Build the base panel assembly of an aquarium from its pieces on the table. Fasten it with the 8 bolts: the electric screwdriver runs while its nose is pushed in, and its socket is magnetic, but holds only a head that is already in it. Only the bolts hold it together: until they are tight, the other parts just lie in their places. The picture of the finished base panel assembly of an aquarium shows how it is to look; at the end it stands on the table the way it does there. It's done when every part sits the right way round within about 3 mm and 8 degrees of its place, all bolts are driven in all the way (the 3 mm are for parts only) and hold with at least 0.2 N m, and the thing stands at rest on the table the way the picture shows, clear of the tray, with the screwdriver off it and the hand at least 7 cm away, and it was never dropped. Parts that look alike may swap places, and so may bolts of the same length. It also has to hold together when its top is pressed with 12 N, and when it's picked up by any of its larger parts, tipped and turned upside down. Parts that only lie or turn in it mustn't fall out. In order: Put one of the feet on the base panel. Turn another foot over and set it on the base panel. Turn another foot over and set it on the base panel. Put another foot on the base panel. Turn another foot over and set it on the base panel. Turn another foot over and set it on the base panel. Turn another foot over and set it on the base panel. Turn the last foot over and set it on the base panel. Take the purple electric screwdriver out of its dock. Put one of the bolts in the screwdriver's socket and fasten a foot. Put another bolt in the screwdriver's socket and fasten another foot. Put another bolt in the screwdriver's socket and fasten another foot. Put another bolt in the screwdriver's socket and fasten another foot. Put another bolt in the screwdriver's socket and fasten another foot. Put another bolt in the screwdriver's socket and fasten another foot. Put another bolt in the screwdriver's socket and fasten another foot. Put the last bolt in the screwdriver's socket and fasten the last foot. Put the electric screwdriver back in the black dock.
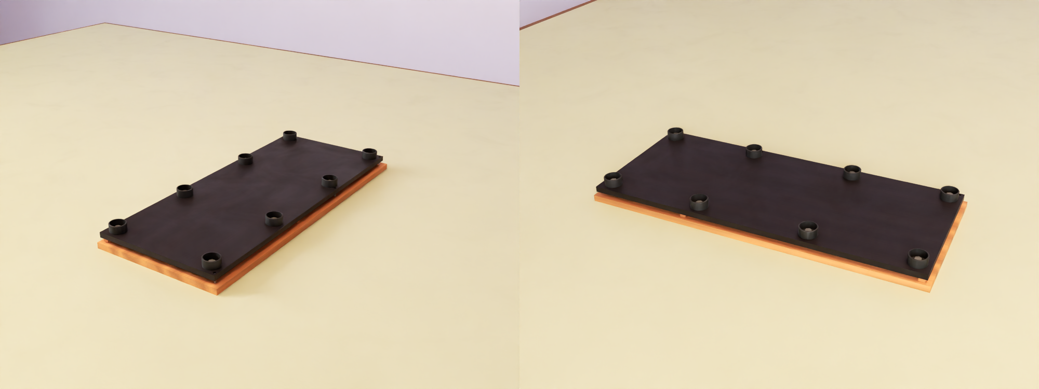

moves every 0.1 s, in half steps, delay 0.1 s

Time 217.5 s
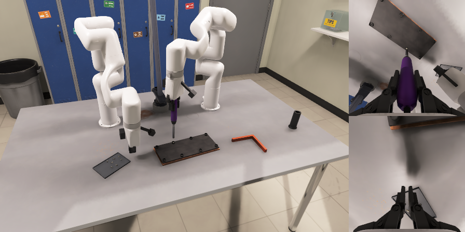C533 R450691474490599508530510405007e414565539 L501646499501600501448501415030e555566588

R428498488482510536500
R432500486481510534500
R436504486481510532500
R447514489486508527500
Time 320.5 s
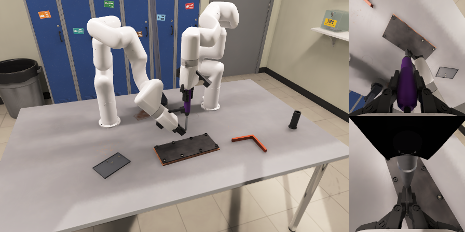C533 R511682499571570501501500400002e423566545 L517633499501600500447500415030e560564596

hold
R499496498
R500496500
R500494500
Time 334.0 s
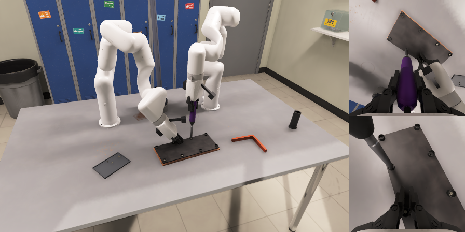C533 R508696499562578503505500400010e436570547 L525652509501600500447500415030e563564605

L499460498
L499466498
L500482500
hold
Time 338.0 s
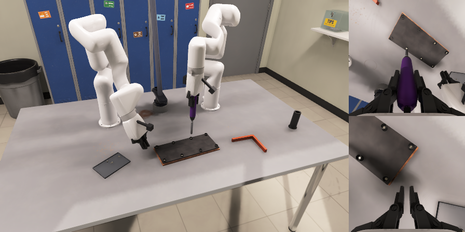C533 R464691481542588478448504415011e406564541 L525646509501600500447500415030e563564606

R405500460498538504500
R406498458497538502500
R401500458497540502500
R407502459497538502500
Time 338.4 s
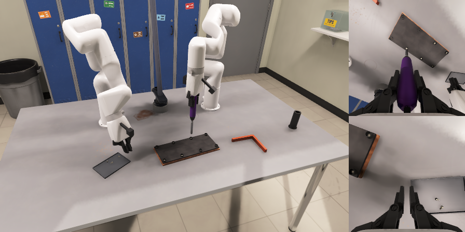C533 R444691473533588466427501432011e399565542 L525646509501600500447500415030e563564606

R409504463496536500500
R424508468496530500500
R441516474497524499500
R460522484497516499500
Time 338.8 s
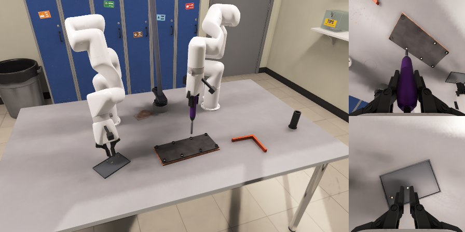C533 R427692466523587457413499451011e403564542 L525646509501600500447500415030e563564606

R479522492
R494516497
R500508500
R500502500
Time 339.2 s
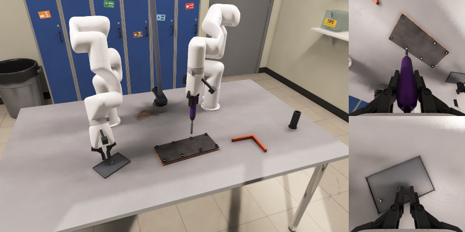C533 R423696464522586455410499456011e409565539 L525646509501600500447500415030e563564606

hold
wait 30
R500502500
R501508502
R501512502
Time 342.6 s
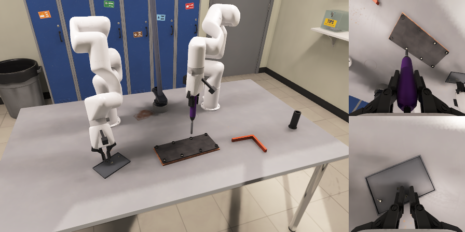C533 R423696464521587455410499456011e409565539 L525646509501600500447500415030e563564606

R501512502
R500510500
hold
hold
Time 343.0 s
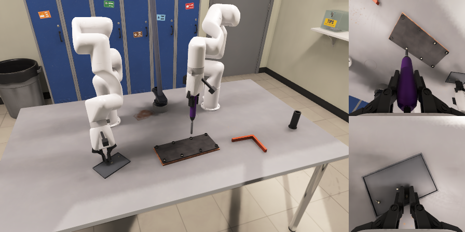C533 R423699464521587455410499456011e412565537 L525646509501600500447500415030e563564606

R500500500500500500489
hold
hold
hold
hold
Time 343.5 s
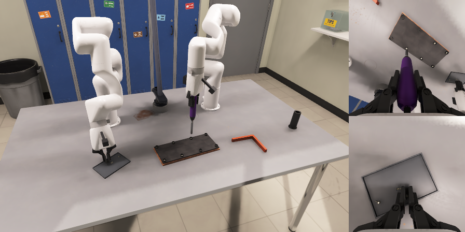C533 R423699464521587455410499456007e412565537 L525646509501600500447500415030e563564606

hold
hold
hold
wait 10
R500496500
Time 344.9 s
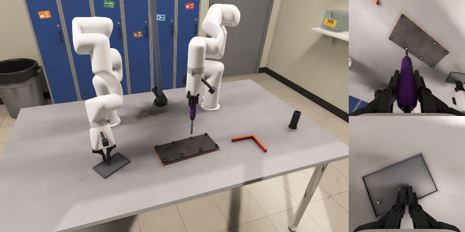C533 R423699464521587455410499456006e412565537 L525646509501600500447500415030e563564606

R497490499
R485482495
R469476490
R445472486
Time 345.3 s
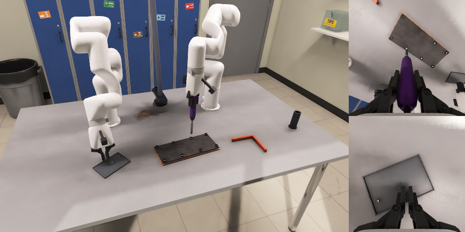C533 R421696464521587455410499456006e410565538 L525646509501600500447500415030e563564606

R424472482
R407474476e426502532
R401476472e445504532
R401476470
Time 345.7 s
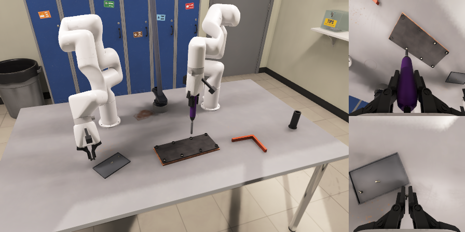C533 R405691460522587455410500456006e397565544 L525646509501600500447500415030e563564606

R413480474498494501500
R427484478500486504500
R447490485506478506500
R469494490506472506500
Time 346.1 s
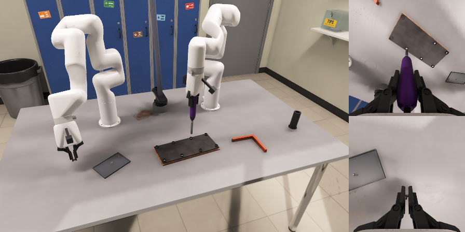C533 R388688455523588457413498450006e395565546 L525646509501600500447500415030e563564606

R485498495506466506500
R500502500506462506500
R504500500506462506500
R511502503506462506500
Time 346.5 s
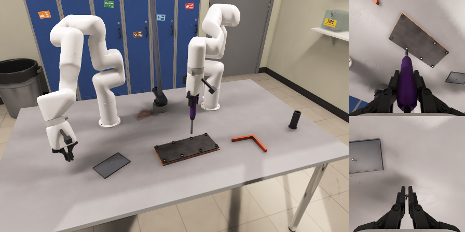C533 R385687454528590467428497430006e398565543 L525646509501600500447500415030e563564606

R515502503505464504500
R523504503505462501500
R528504504504460500500
R534504506503460498500
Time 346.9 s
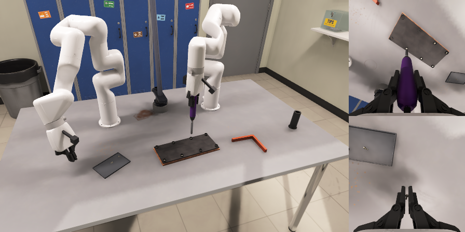C533 R389688454533592479450499413006e402565539 L525646509501600500447500415030e563564606

R538504506502462499500
R543506507501462497500
R547508509502462496500
R553510511501462495500
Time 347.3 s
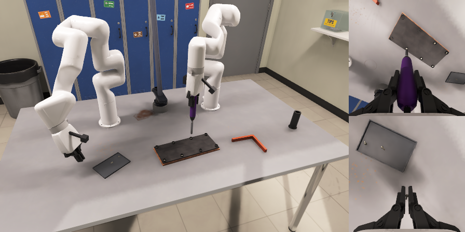C533 R397689455539592490476500403006e405565535 L525646509501600500447500415030e563564606

R560510511501462495500
R565512513500462493500
R566514515500462493500
R566518515499464491500
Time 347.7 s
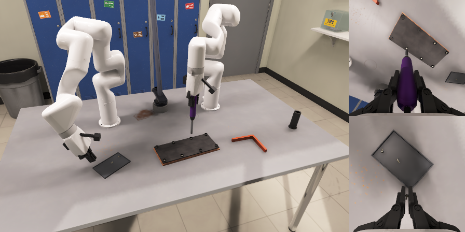C533 R409691458544590502503501400006e410567531 L525646509501600500447500415030e563564606

R570520513498466489500
R557522511499474491500
R543522510500482493500
R522518506500490496500
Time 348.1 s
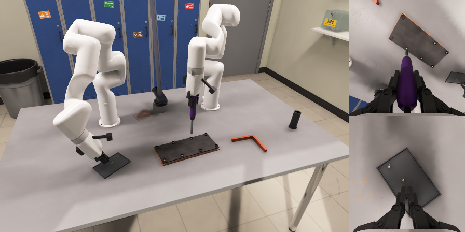C533 R422696460547587512525500403006e415569526 L525646509501600500447500415030e563564606

R510514501
R502510499
R501508502500500500514
R500502500500500500505
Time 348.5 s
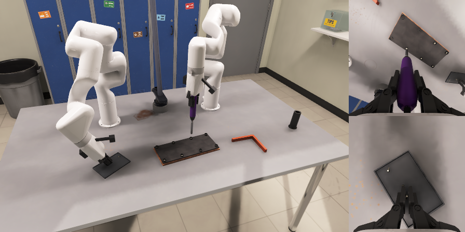C533 R424698461549586513528499404006e418570523 L525646509501600500447500415030e563564606

hold
hold
hold
hold
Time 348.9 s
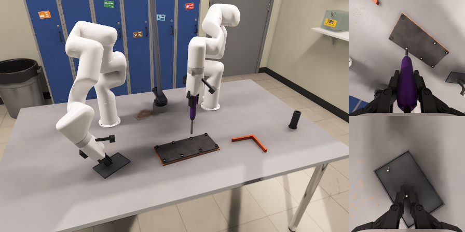C533 R424698461549586513528499404011e418570522 L525646509501600500447500415030e563564606

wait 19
R500496500
R498488501499500503503
R497476499499502510500
R497466499498504517500
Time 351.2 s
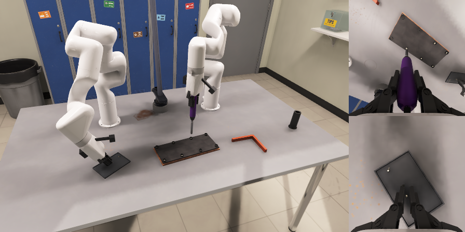C533 R424697461548587513528499404011e417570524 L525646509501600500447500415030e563564606

R497460499497504523496
R495460499497506530500
R495466499495508535500
R495474499493508536500
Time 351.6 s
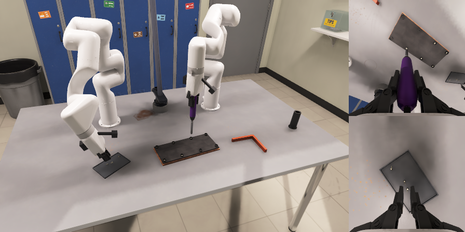C533 R423690461534593510525502403013e410566535 L525646509501600500447501415030e563564606

R493484500493508536500
R494490497493508536500
R493498500493508539500
R494502497492508537500
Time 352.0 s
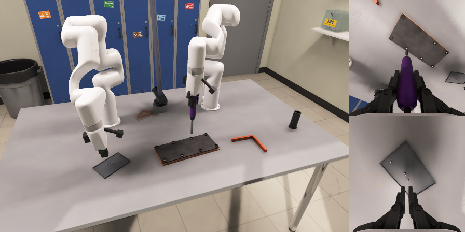C533 R422686461510599505518503402007e404564541 L525646509501600500447500415030e563564606

R492516498491508536500
R493528500491508533500
R495538503493506527500
R497542499493504520500
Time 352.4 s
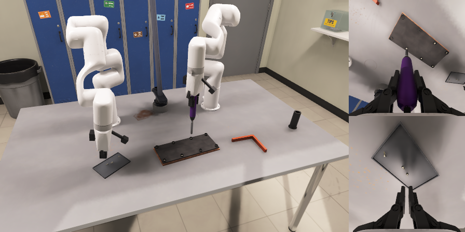C533 R421689460485599499512501401007e407565540 L525646509501600500447500415030e563564606

R497536499495502512500
R500528500499502505500
R499516498
hold
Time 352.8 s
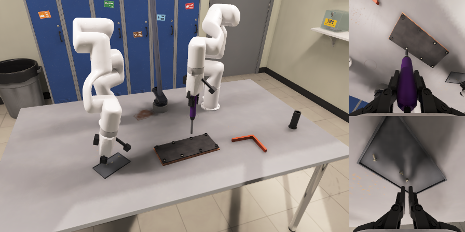C533 R420696460474597497509499400007e414566534 L525646509501600500447500415030e563564606

hold
hold
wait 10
R498504501
R498508501
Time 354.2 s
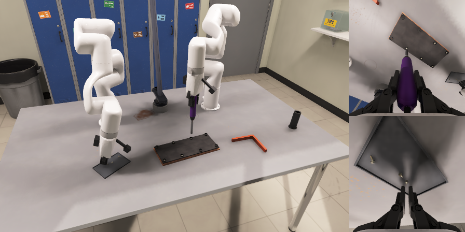C533 R420697460474597497509499400007e415566533 L525646509501600500447500415030e563564606

R498512501
R500510500
R500508500
hold
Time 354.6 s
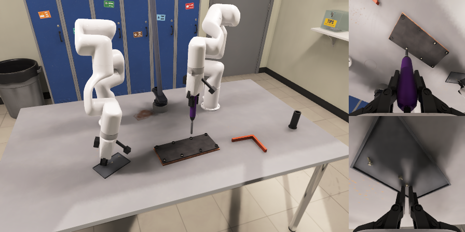C533 R420699460474597497509499400007e417567532 L525646509501600500447500415030e563564606

R500504500
hold
hold
R500502500500500500495
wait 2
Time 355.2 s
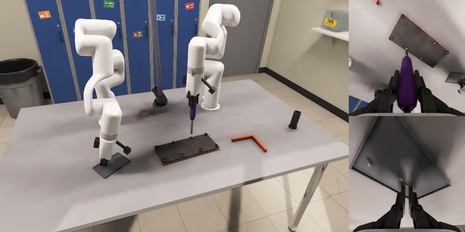C533 R420699460475597497509499400007e417567532 L525646509501600500447500415030e563564606

hold
hold
hold
hold
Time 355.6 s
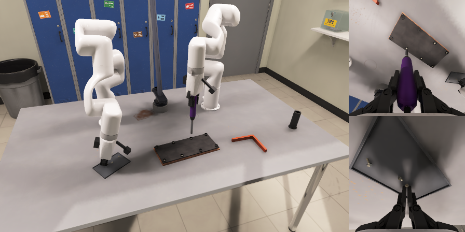C533 R420699460475597497509499400002e417567532 L525646509501600500447500415030e563564606

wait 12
L500496500
R500494500 L504490500
R503486501 L512480497
R518476503502498496500 L532462491
R537472511506496490500 L549450488e514500508
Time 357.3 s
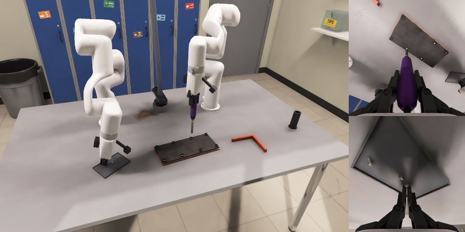C533 R420698460475597497509499400002e416567533 L526644509501600500447500415030e563564607

R564476518511492482500 L561442485
R584482525516492477500 L560446488
R602486528518490471500 L551458489500500500500
R605488529517490469500 L533472493
